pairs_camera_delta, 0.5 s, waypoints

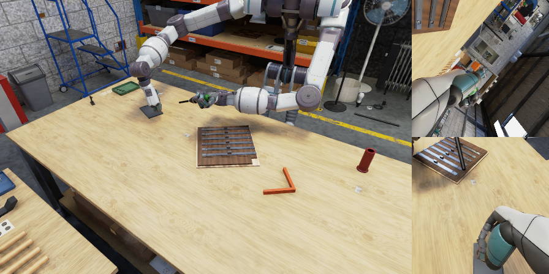R -273 -182 1552, 16 33 93, 17 92 -36, 0, tips 24 49 133, 28 65 135, 9 55 84. L -35 -231 1218, -44 -52 -73, 34 -85 41, 0, tips 85 -117 98, 31 -60 103, 7 -52 92. Base. Camera 844, -3 -80 -60

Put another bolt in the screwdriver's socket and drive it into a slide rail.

R: position x=+5 y=+1 z=-4 rotation rx=+4.2 ry=+12.9 rz=+8.8 grip=+1 thumb thumb_x=+0 thumb_y=+2 thumb_z=-2 index index_x=+1 index_y=-2 index_z=-1 middle middle_x=+0 middle_y=+0 middle_z=+0 | L: position x=+0 y=-1 z=-1 rotation rx=+0.2 ry=+0.0 rz=+0.0 thumb thumb_x=-2 thumb_y=-1 thumb_z=+0 index index_x=+0 index_y=+0 index_z=-4 middle middle_x=+0 middle_y=-2 middle_z=-3 | base forward=+0 left=+0 turn_left=+0.0
